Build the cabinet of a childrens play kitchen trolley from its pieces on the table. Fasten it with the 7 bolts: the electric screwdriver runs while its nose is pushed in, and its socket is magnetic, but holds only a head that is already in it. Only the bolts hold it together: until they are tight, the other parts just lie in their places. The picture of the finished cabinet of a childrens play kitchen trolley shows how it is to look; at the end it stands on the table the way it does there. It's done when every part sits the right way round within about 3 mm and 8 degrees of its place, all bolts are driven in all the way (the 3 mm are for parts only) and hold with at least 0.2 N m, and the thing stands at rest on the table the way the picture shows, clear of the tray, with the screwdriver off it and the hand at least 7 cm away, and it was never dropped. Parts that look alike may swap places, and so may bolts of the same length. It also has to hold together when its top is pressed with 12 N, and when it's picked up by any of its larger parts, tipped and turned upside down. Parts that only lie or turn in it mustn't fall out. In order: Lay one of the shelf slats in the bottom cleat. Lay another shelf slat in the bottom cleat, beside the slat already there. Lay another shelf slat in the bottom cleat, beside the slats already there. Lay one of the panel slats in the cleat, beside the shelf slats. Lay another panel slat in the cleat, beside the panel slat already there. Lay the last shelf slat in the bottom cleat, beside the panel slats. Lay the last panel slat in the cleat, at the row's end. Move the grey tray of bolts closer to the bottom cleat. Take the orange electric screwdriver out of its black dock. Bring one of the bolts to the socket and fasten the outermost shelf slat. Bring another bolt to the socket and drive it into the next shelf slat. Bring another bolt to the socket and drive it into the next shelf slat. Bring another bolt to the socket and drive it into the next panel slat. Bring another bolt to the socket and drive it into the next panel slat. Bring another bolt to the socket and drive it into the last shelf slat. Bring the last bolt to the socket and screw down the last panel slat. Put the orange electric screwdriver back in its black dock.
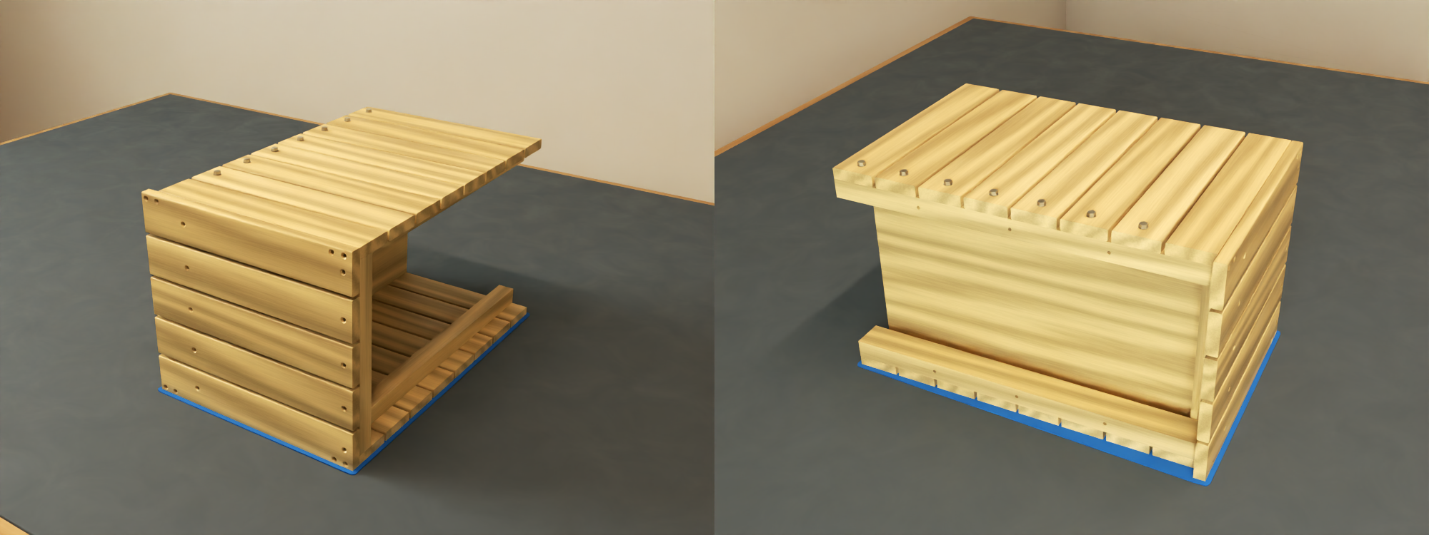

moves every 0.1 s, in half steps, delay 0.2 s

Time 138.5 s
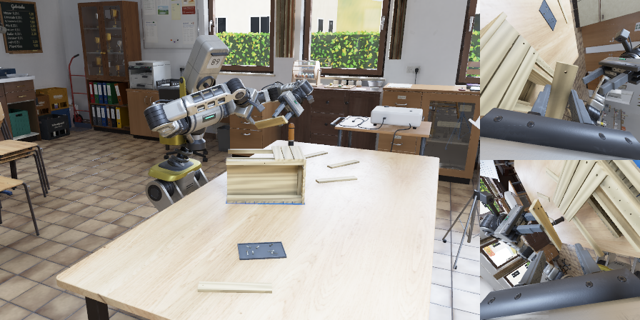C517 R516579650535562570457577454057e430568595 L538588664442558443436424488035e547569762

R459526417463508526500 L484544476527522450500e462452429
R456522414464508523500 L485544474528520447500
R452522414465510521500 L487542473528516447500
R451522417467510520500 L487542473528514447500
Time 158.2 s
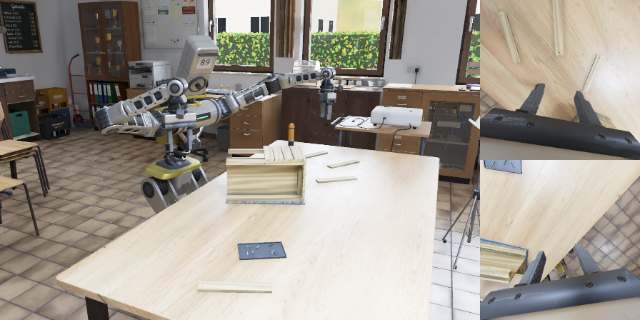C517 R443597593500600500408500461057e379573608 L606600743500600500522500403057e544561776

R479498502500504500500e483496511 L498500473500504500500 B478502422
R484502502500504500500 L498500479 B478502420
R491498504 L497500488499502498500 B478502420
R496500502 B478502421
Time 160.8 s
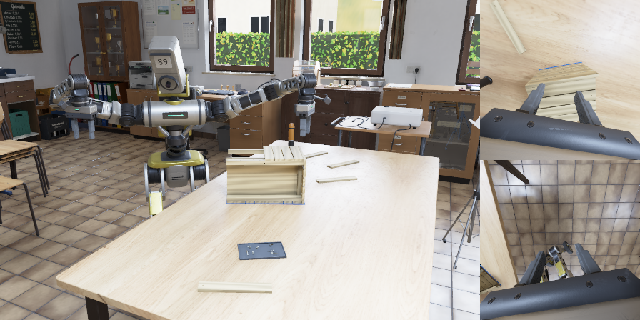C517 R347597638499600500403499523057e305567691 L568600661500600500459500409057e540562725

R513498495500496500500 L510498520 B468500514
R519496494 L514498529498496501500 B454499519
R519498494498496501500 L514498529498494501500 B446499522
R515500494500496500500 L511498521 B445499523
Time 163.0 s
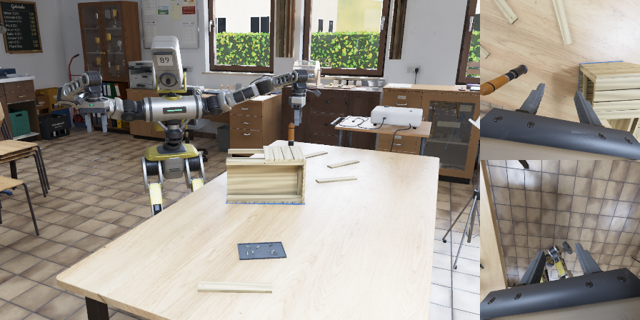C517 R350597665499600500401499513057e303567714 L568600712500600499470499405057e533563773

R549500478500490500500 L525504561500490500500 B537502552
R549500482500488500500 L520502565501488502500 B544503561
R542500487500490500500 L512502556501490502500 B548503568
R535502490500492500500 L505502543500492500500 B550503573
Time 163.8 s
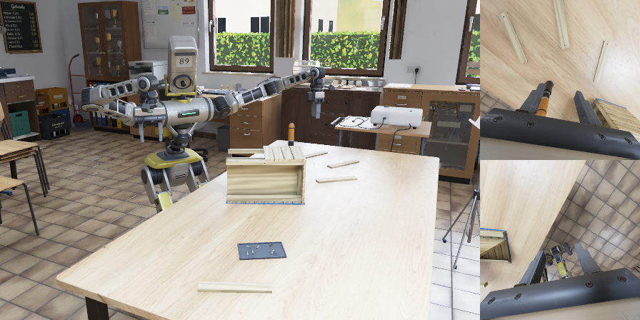C517 R422597622499600500405499469057e358561650 L597600758501600499514499401057e544568801

R477498503498504501500 L504498472502504499500 B534502549
R465498499499508498500 L508498458500508500500 B525501536
R455500495501510497500 L509498444500510500500 B515500522
R446500494500512500500 L509498433500512500500
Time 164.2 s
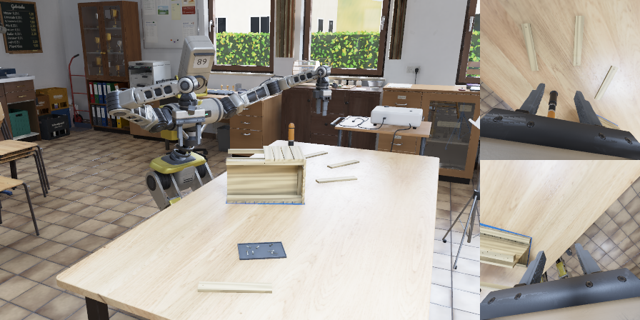C517 R456597610499600499412498453057e389562627 L607600773501600500530500405057e546567806

R446500496500512500500 L509500433500512500500
R457500496500508500500 L508500447499508498500
R476500499500504500500 L505500470499504498500
R493498499 L504500488500502500500
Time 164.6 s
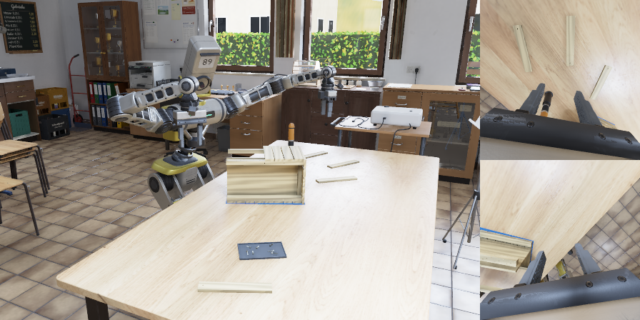C517 R454597607500600500410499457057e387566623 L611600764500600500526500403057e550564797

L501500497
R500500500
L499500498
R498500501500502500500
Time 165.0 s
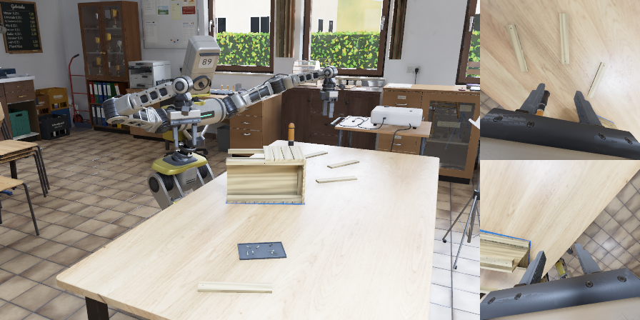C517 R450597607500600500409499459057e385568624 L612600760501600500524500403057e551563794

hold
R500500500500500500500
hold
hold
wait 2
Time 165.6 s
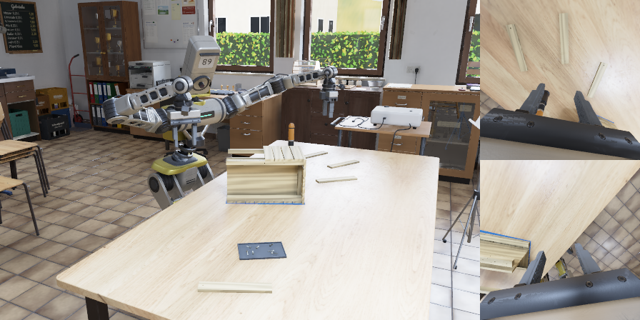C517 R450597607500600500409499459057e385568624 L612600759501600500524499403057e551563794

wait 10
L501502502
L502508510500498500500
L502516521500496500500
L503530540500492500500
L505540554500488500500
L507550569500486500500
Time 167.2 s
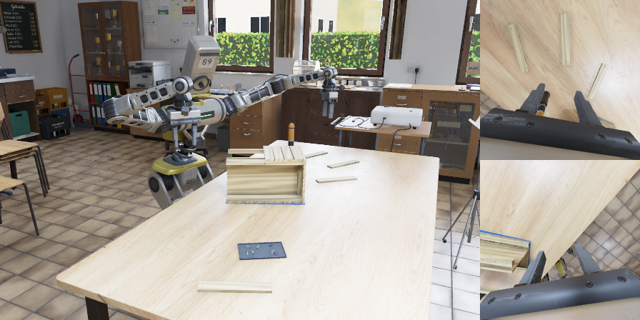C517 R450597607500600500409499459057e385568624 L612602762501600500525499403057e551564796

L506552573500486500500
L506556578500486500500
L506558578500486500500
L506558578500486500500
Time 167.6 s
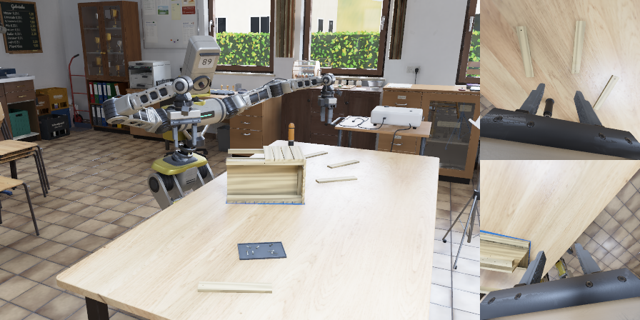C517 R450597607500600500409499459057e385568624 L613612775501600500535499406057e549571805

L506556578500484500500
L506556578500484500500
L504556578500486500500
L504556578502486499500
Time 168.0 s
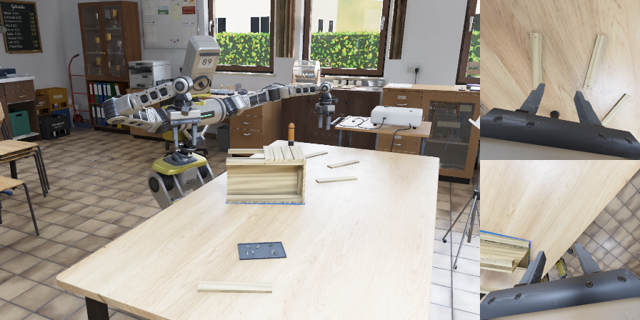C517 R450597607500600500409499459057e385568624 L615624792501600499545499411057e546578814

L505556576502484499500
L505552569500486500500
L505546559500488500500
L504532542500492500500
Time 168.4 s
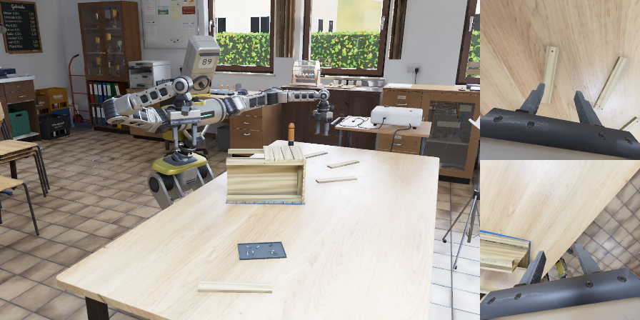C517 R450597607500600500409499459057e385568624 L616636809501600500555500416057e544584818

L502518525502496499500
L501508513
hold
L502500499
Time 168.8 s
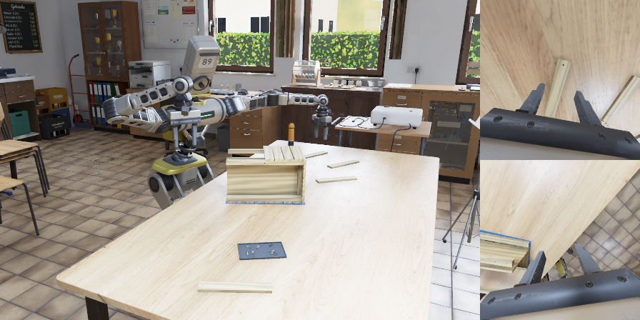C517 R450597607500600500409499459057e385568624 L616644818500600500560500420057e544586818

hold
hold
hold
hold
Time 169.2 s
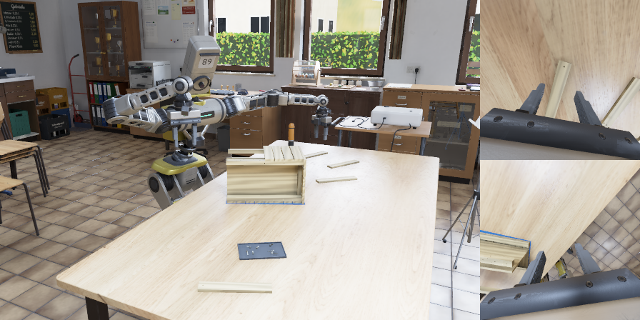C517 R450597607500600500409499459057e385568624 L616644819501600500560500420057e544586818

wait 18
L500502500
L499506498
L498516496498500501503
L498530496
L498542496500502500494
L496552495
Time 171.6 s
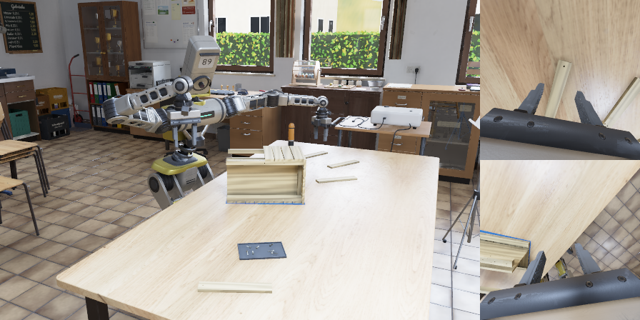C517 R450597607500600500409499459057e385568624 L616647819500600500560500420060e544586818

L496556495500504500500e502520499
L496554495
L498546494500502500500
L498536496
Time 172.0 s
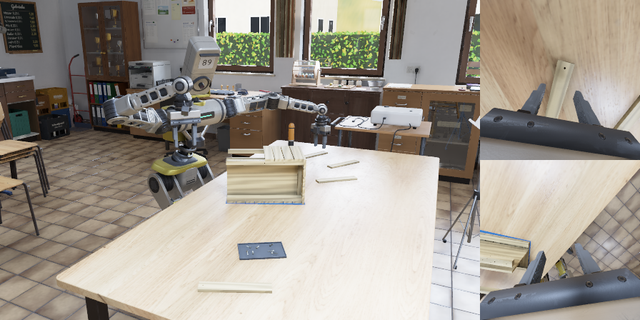C517 R450598607500600500409499459057e385568624 L615658818500600500558500419054e545589817

L500528500
L500516500
L500508500
hold
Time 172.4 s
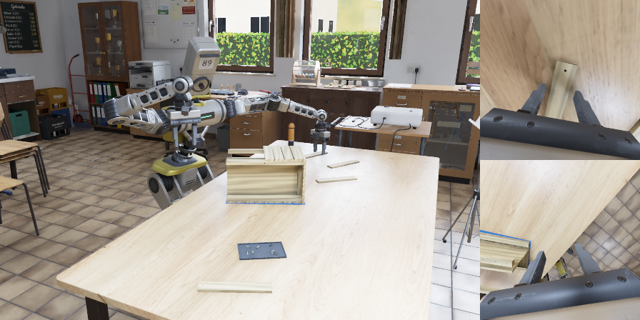C517 R450597607500600500409499459057e385568624 L615665817500600500558500418054e546591816

hold
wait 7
L500500500500500500460
L500500500500500500460
L500500500500500500460
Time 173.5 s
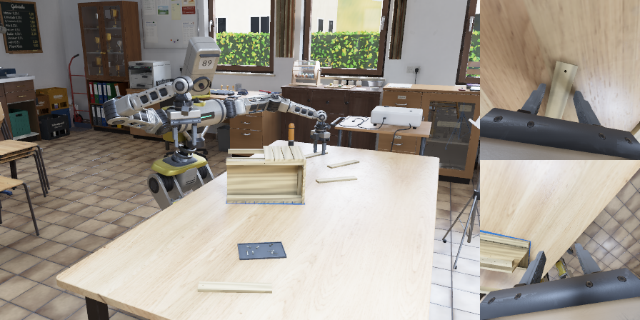C517 R450597607500600500409499459057e385568624 L615666817500600500558500418054e546591816

L500500500500500500490
L500500500500500500490
L500500500500500500490
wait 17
L500498500
L500492500
L501482497500502500500
L504470490500504500500
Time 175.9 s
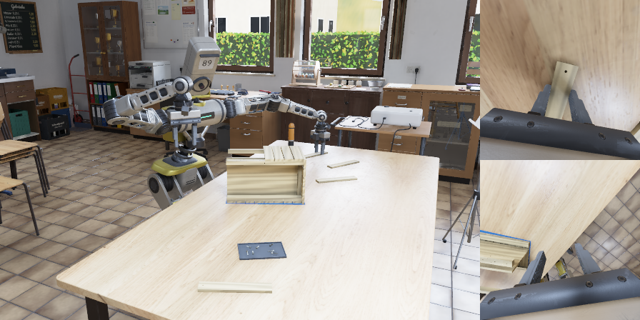C517 R450597607500600500409499459057e385568624 L615666817500600500558500418035e546591816

L509460475500506500500e502498499
L514454455500512500500
L518452439500518500500
L520450423500522500500
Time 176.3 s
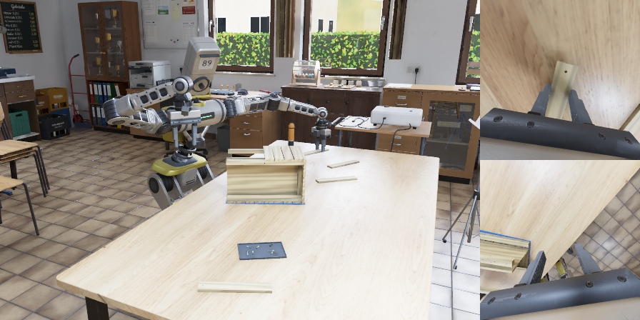C517 R450597607500600500409499459057e385569624 L616660814501600500556499417035e546590816

L519452414502524499500
L517452409501524497500
L514454408499524498500
L512454409500524500500
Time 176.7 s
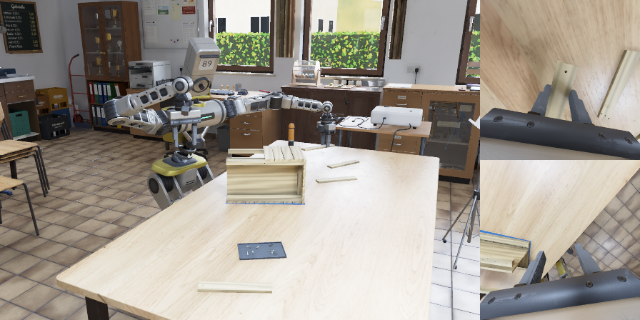C517 R450597607500600500409499459057e385569624 L620649799501600500542500409035e549587810

L510456409500524500500
L507458411499524498500
L500458411499524498500
L497460408500524500500
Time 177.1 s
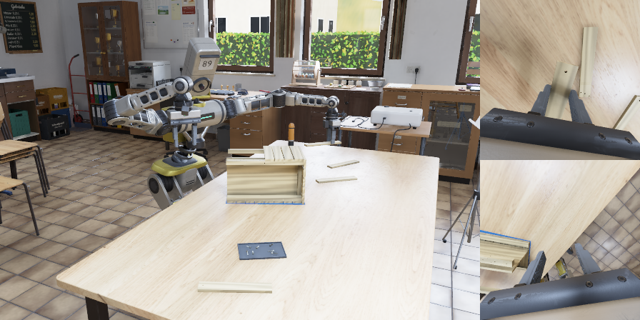C517 R450597607499600500409499459057e385569624 L623639779502600500525500403035e553583801

L495462405500526500500
L492464406501526497500
L485466407501526497500
L481468406499526498500
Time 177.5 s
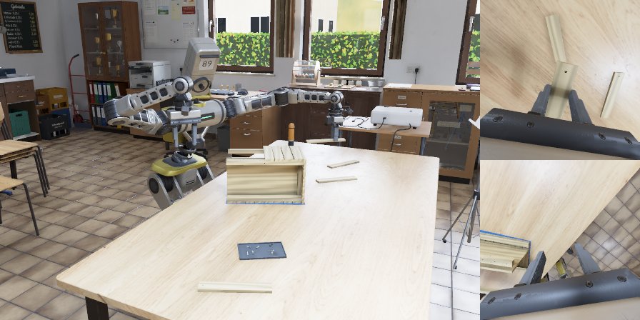C517 R450597607499600500409499459057e385569624 L623631759503600500507500400035e556579790

L478470403500528500500
L474470405502528499500
L467470405502528499500
L462472408502528499500
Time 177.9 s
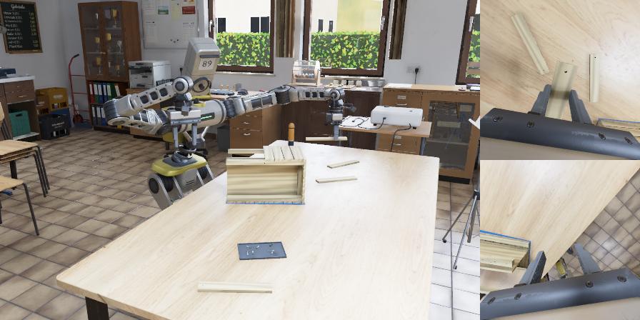C517 R450597607499600499409499459057e385569624 L619624739504600500486500401035e557575779

L458474409502528499500e493478451
L456474410499528498500
L455474412499528498500
L450476415502528499500
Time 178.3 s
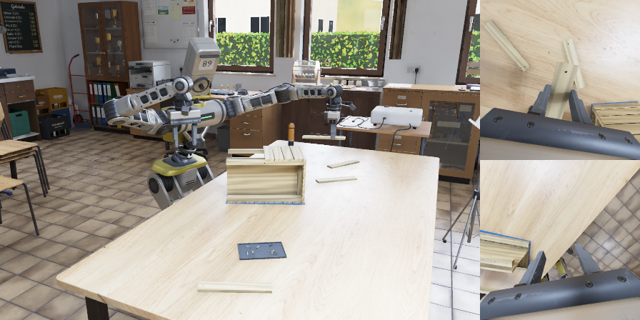C517 R450597607499600500409499459057e385568624 L611618718505600501466502406035e556571767

L446474416502528499500
L443474420502528499500
L440476423502528499500
L437478426502530499500
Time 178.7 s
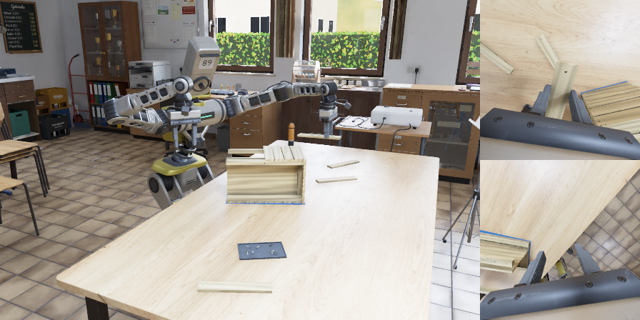C517 R450597607499600500409499459057e385568624 L600612700506600500447503416035e554568756

L432478430502530499500
L429480432501530497500
L427482433501530497500
L424486436502530499500
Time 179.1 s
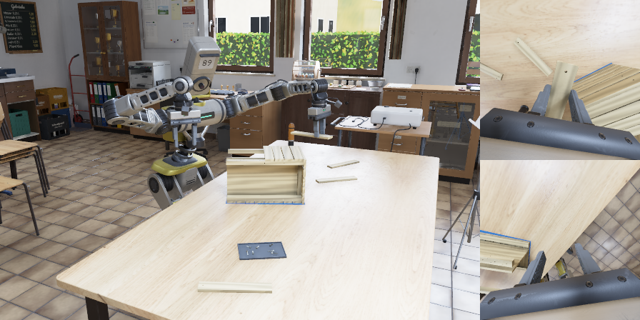C517 R450597607499600500409499459057e385568624 L586607684507600500429505429035e549565746

L419488440502530499500
L415492446504530498500e470484465
L413496451504530498500
L409502453502530499500
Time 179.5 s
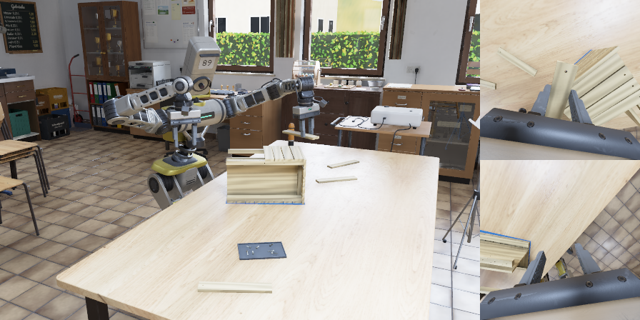C517 R450597607499600500409499459057e385568624 L570604670509600500415507447035e544563737

L409510457502530499500
L409516462502530499500
L408520466504528498500
L408522471504528500500
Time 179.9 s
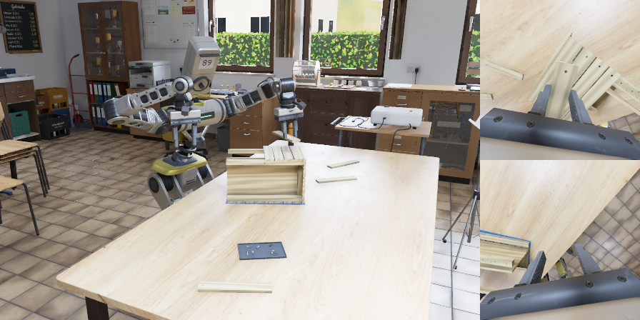C517 R450597607500600500409499459057e385568624 L550604660510599500406510468035e538561730

L411522474503528501500
L422526478502526499500
L437530483502522499500
L455532490502514499500
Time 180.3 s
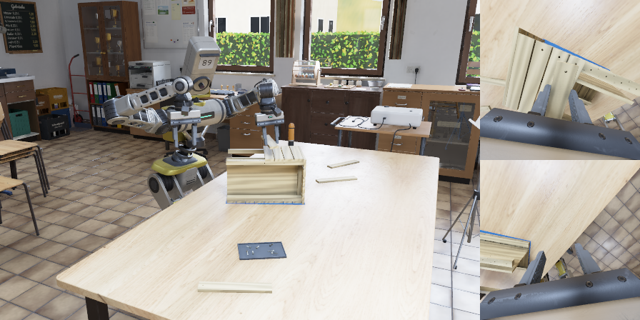C517 R450597607500600500409499459057e385568624 L531609653511599500401511489035e532561724

L475530497500508500500
L491522499
L500512500
L500504500
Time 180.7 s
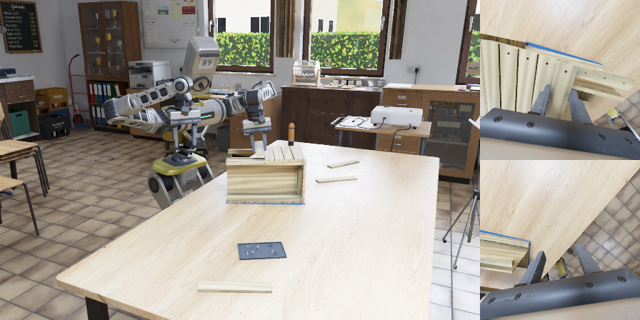C517 R450597607500600500409499459057e385568624 L520615651512599500401512501035e530563721

hold
L500500500
L500500500502500499500
hold
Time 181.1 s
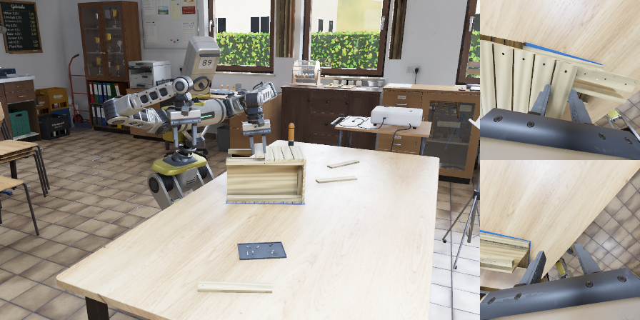C517 R450597607500600500409499459057e385568624 L520617651511599500401511501035e531564721

hold
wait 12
L503504501
L503506501
L501508502499500498500
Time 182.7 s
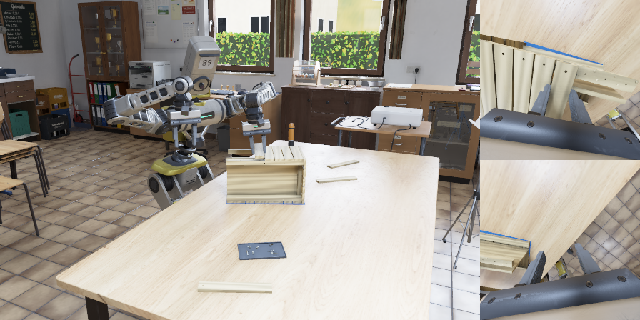C517 R450597607500600500409499459057e385568624 L520617651512599500401512501035e530564720

L500508500
L500508500
hold
hold
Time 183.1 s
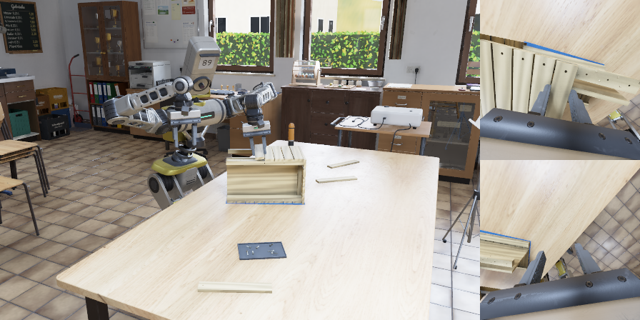C517 R450597607500600500409499459057e385568624 L520619651513599500401513501035e531564721

L500500500
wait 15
L500500500500500500514
hold
hold
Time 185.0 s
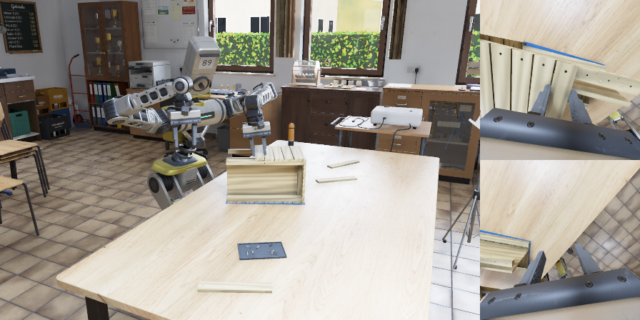C517 R450597607500600500409499459057e385568624 L520619651512599500401512501035e531565721

L500500500500500500490
hold
hold
L500500500500500500504
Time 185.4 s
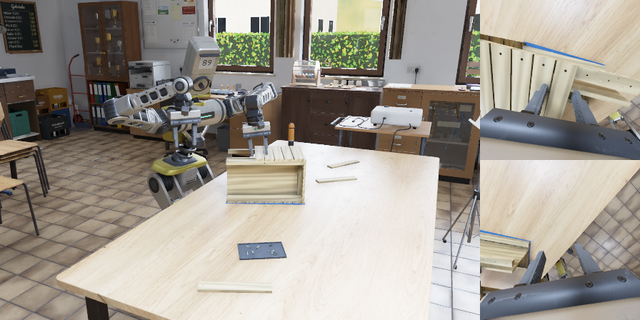C517 R450597607500600500409499459057e385568624 L520619651512599500401512501039e531565721

hold
hold
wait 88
L500500500500500500505
L500496500
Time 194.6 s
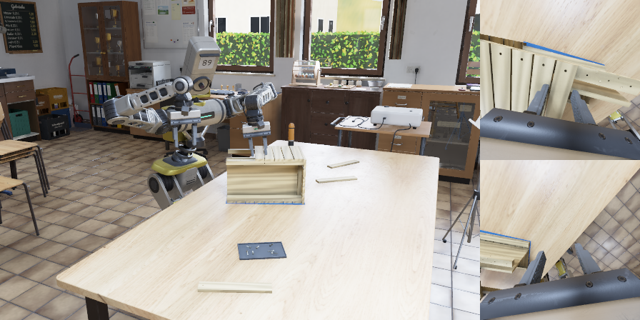C517 R450597607500600500409499459057e385568624 L520619651512599500401512501043e531565721

L500490500
L503478503500502500500
L510466509502506499500
L522454521503512501500
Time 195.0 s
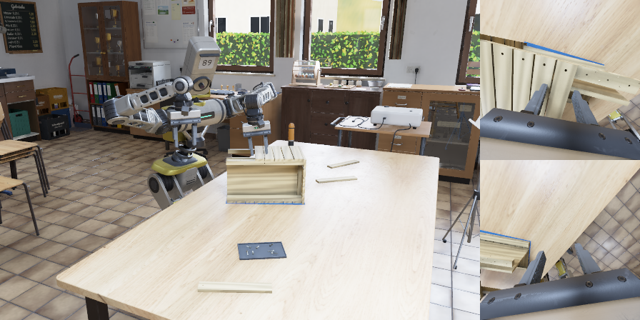C517 R450597607500600500409499459057e385568624 L520618651512599500401512501048e531564721

L532444536503520503500
L545444551503526503505e528472551
L552446559503532503500
L558454563503534503500
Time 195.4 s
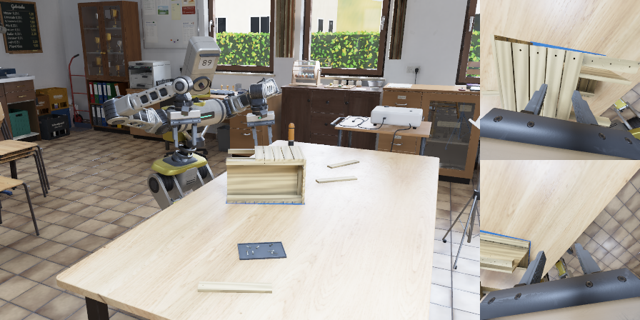C517 R450597607500600500409499459057e385568624 L526607657511599500402511513048e533560725

L562462566503536503500
L562472567503536503500
L560478568504538505500
L560482568504538505500
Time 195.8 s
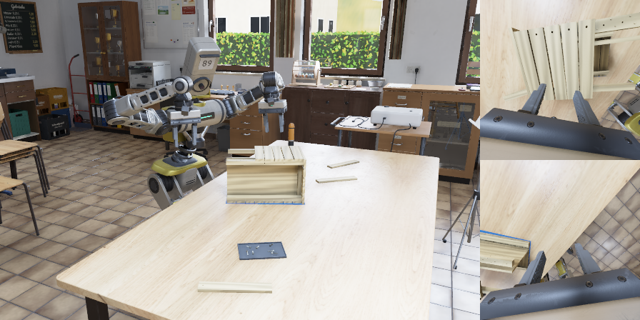C517 R450597607500600500409499459057e385569624 L539598671509600500408509538053e541557739

L562486566505538502504
L562488566505538502500
L564490567503538503500e515498563
L565490568502540504500e511492563
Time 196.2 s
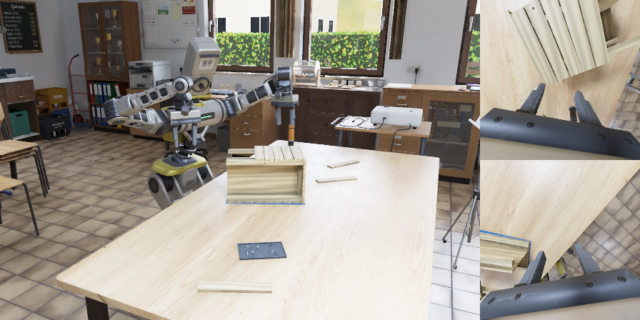C517 R450597607500600500409499459057e385569624 L552594685507600500423505563057e548558753

L565488568502540504500
L567494568503538503500
L566500566502538504500e503502549
L566510566502540504500
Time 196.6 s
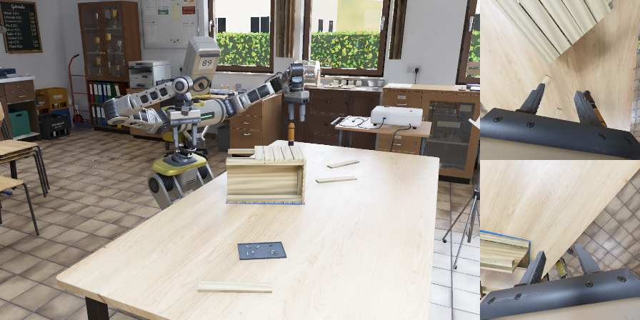C517 R450597607500600500409499459057e385568624 L566592700504600500444503583057e551559766

L564518567502540504500
L562528561502536504500
L555532555501534502500
L542526543500526500500
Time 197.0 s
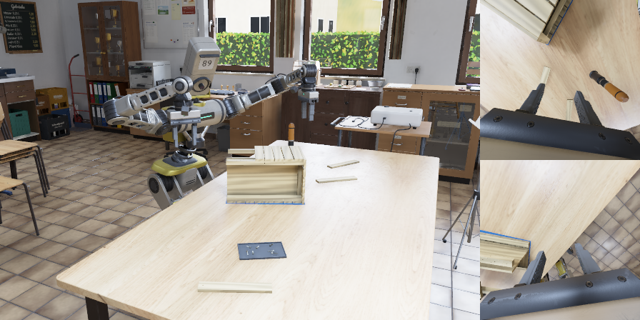C517 R450597607500600500409499459057e385569624 L580595714501600500470500595057e553562776

L527516530500516500500
L515508515500510500500
hold
hold
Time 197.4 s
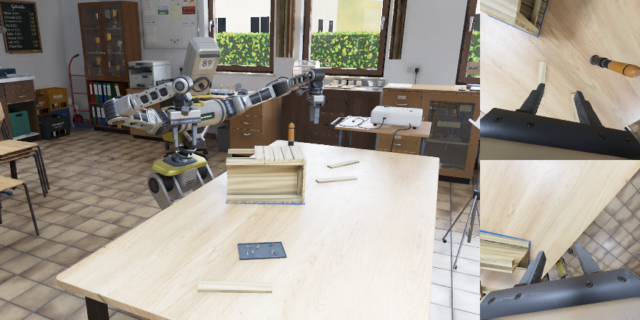C517 R450597607500600500409499459057e385568624 L588600722500600499486500599057e554566782

hold
L500500500
L499500498 B499500498
R493500499 L499500492 B498500490
R480500498500504500500 L497500477500504500500 B495500478
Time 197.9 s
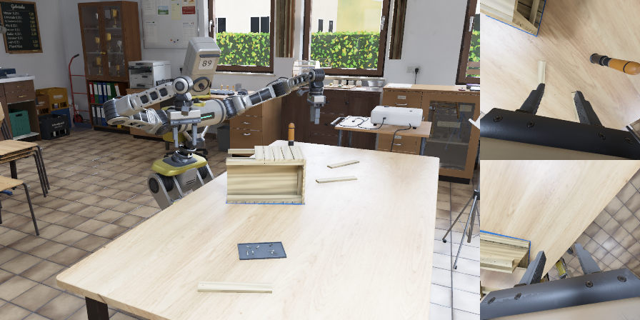C517 R450597607500600500409499459057e385568624 L589600722500600500488500599057e554567782

R464500497500508500500 L494500459500508500500 B493500466
R454500499500510500500 L488498449502510499500e497486456 B490500455
R452500500500510500500 L488500449502510499500 B488501446
R454500504500510500500 L485498452500510500500 B486501437
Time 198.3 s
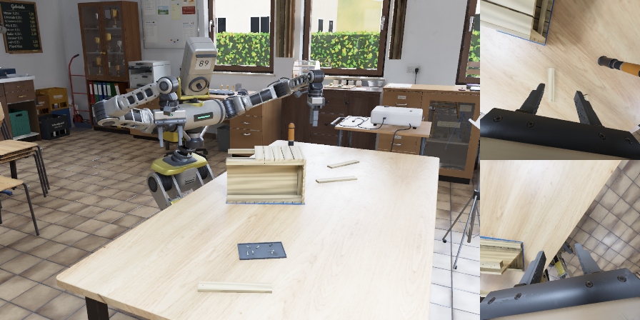C517 R433597608499600500405499470057e374571629 L584600707500600500499500600057e555566773

R462500507500508500500e471510518 L485500459498508501500 B485501431
R466500507500506500500e475498523 L484500466500506500500 B484501426
R474498506500506500500 L486500476500506500500 B483501423
R483500505e490498513 L489500483 B483501422
